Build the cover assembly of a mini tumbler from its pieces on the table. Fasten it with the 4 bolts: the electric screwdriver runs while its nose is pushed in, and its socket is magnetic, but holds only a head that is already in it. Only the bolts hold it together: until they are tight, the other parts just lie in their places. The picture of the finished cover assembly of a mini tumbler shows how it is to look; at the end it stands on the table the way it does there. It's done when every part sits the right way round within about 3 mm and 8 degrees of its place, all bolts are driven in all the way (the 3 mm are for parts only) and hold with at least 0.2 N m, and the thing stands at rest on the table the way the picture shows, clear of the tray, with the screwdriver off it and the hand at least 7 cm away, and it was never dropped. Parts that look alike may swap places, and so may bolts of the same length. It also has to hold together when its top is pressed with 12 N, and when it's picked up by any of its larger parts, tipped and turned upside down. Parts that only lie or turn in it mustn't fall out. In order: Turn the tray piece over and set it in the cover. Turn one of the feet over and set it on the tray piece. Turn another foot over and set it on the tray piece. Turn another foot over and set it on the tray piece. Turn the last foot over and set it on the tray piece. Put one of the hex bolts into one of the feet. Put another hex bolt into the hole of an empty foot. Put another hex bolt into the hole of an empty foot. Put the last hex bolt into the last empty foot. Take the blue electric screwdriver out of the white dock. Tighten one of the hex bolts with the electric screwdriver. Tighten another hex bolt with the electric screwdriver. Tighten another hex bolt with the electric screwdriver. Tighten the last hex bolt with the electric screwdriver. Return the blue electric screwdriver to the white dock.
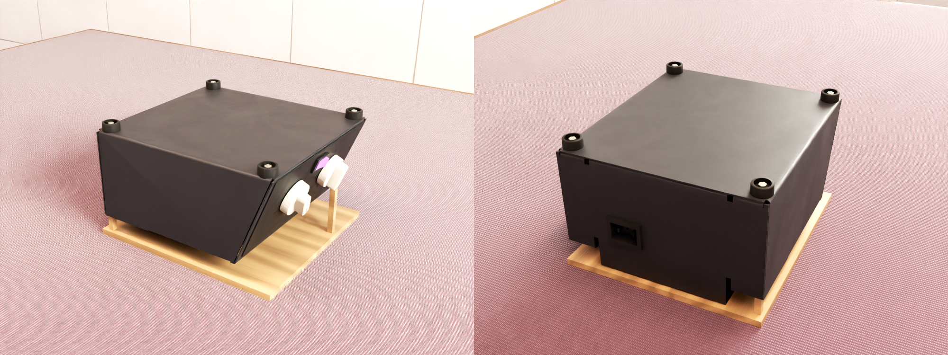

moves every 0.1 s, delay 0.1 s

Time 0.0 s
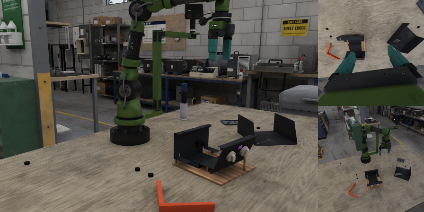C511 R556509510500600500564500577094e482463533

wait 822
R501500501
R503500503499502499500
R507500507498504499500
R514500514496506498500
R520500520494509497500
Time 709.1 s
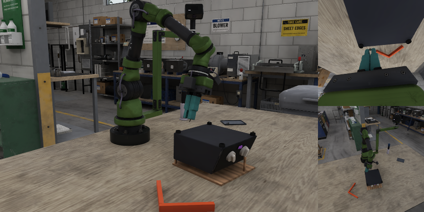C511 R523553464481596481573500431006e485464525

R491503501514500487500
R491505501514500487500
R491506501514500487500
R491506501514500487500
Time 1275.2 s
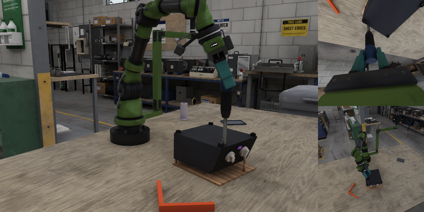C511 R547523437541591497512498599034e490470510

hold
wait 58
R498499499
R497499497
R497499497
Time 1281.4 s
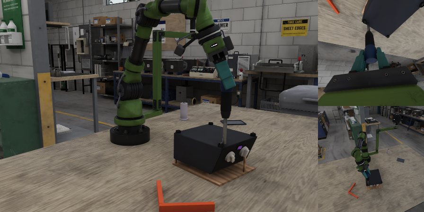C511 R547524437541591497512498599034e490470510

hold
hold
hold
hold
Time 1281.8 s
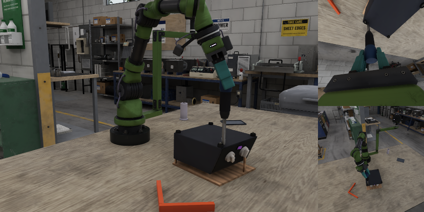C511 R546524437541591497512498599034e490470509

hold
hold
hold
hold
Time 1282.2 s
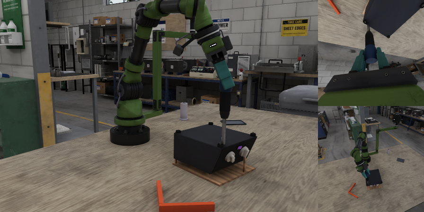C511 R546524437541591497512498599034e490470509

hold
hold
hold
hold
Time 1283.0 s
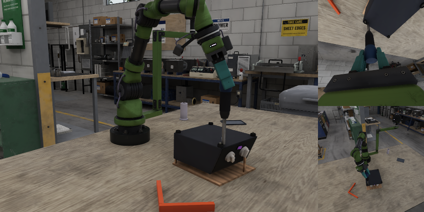C511 R546524437541591497512498599034e490470509

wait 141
R500498501
R501497501
R501494501
R501491501
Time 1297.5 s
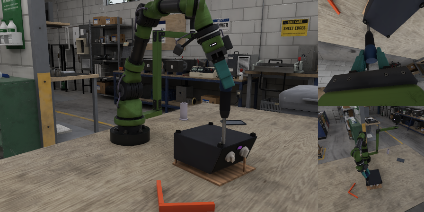C511 R547523437541591497512498599034e490470509

R499491499
R496495496
R494498494
R493500494
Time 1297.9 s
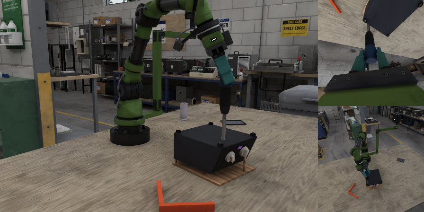C511 R546520436541591497512498599034e490470509

R495500496
R496500497
hold
R499500499
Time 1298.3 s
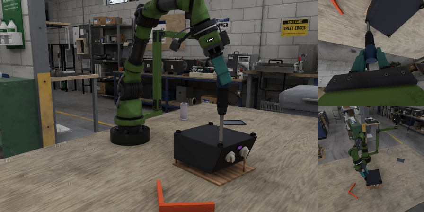C511 R544520434541591497512498599034e490470508

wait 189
R500500500
R500502500
R500504501
R500503501
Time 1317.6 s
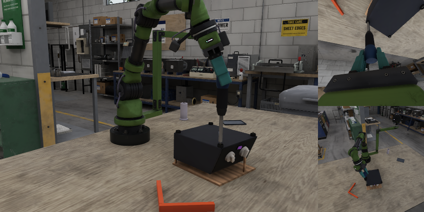C511 R544521434541591497512498599034e490470508

hold
hold
hold
hold
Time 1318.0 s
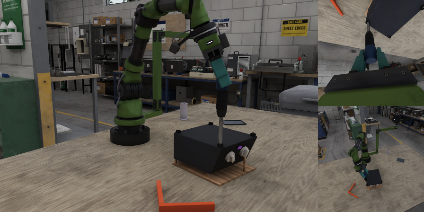C511 R544522434541591497512498599034e490470508

hold
hold
hold
hold
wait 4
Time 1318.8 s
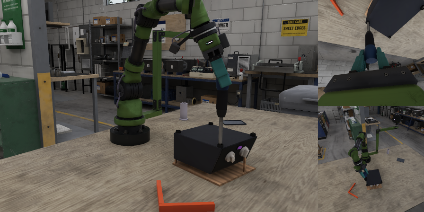C511 R544522434541591497512498599034e490470508

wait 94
R500500500
hold
hold
hold
hold
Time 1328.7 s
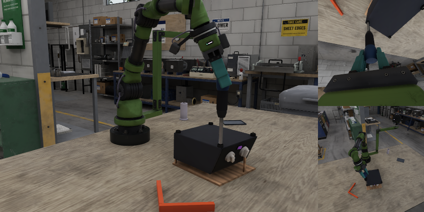C511 R544522434541591497512498599034e490470508

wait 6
R501500500
R502500500
hold
hold
R500499500
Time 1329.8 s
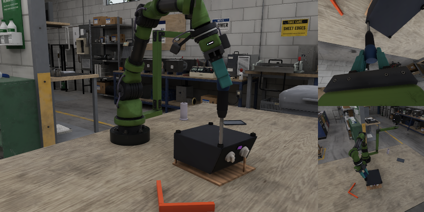C511 R544522434541591497512498599034e490470508

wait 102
R500501500
R500503500
R500504500
R500505500
hold
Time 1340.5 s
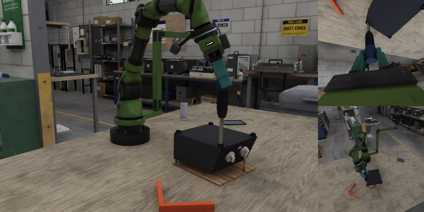C511 R544523434541591497512498599034e490470508

hold
hold
R501504500
hold
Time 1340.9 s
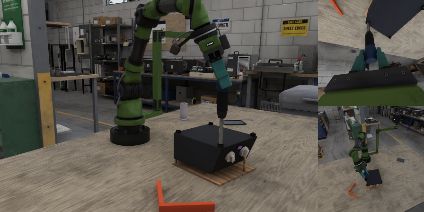C511 R544523434541591497512498599034e490470508

R501505500
hold
hold
hold
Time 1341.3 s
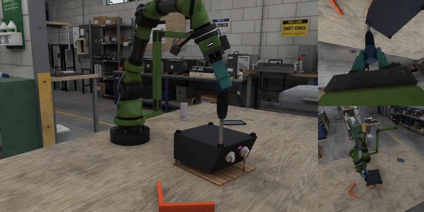C511 R544523434541591497512498599034e490470508

R500504500
hold
hold
R501505500
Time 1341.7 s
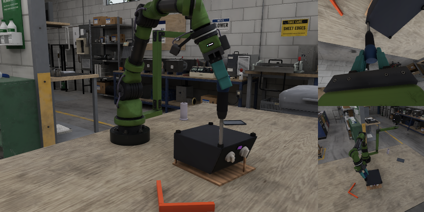C511 R544523434541591497512498599034e490470508

hold
hold
hold
R500504500
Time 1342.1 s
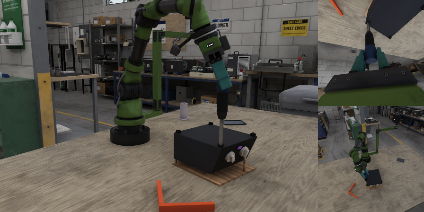C511 R544523434541591497512498599034e490470508

hold
hold
hold
R501505500
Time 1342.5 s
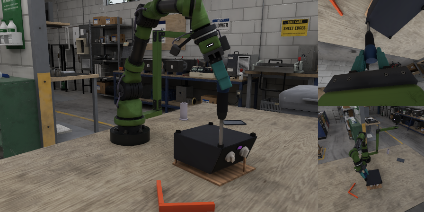C511 R544524434541591497512498599034e490470508

hold
hold
hold
R500504500
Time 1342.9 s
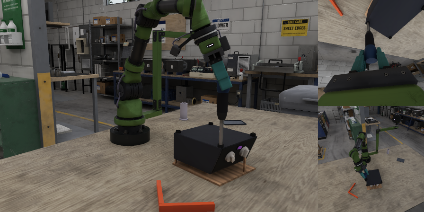C511 R544524434541591497512498599034e490470508

hold
hold
hold
R501505500
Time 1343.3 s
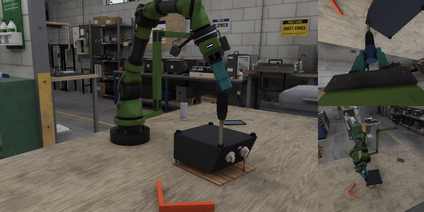C511 R544524434541591497512498599034e490470508

hold
hold
hold
hold
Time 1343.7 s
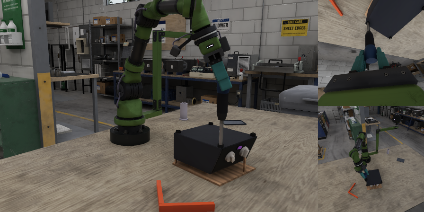C511 R544524434541591497512498599034e490470508

R500504500
hold
hold
hold
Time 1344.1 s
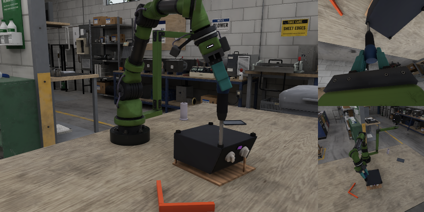C511 R544524434541591497511498599034e490470508

R500505499
hold
hold
hold
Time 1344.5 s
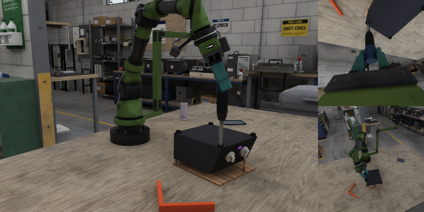C511 R544524434541591497512498599034e490470508

hold
Re485499492
hold
hold
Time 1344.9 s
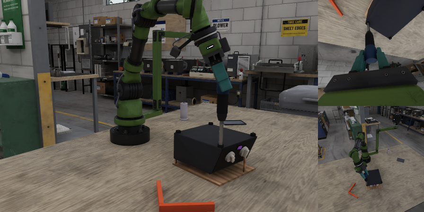C511 R544524434541591497512498599034e488470507

hold
R501504500
hold
hold
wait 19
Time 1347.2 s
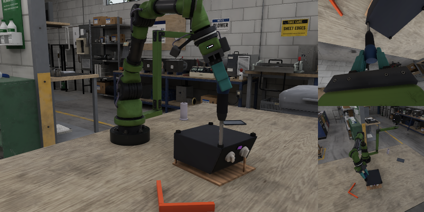C511 R544524434541591497512498599034e486470506

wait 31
R500503500
R500500500
R500494500
R500488500
R504481503
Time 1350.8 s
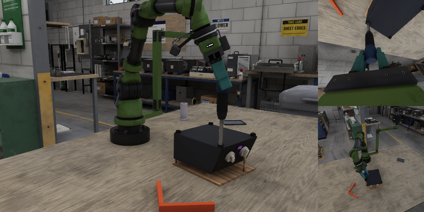C511 R544523434541591497512498599034e486470506

R510480507
R519484515
R528491523
R536495528
